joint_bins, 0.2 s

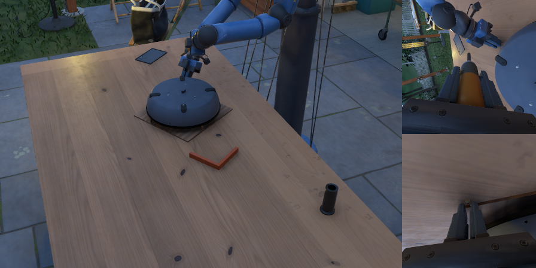R joints -16 -7 72 -1 -34 1, 438 -113 780, 49 13 -86, -27 96 0, 10. L joints -2 11 85 55 -100 -14, 471 21 1023, -15 -80 -58, 32 52 -79, 34. Torso joints 845. Base. Camera 1331 1519 1855, -42 -69 -59, -85 52 -1

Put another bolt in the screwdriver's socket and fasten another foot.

128 129 125 128 130 129 0 128 128 128 128 128 128 60 128 128 128 128
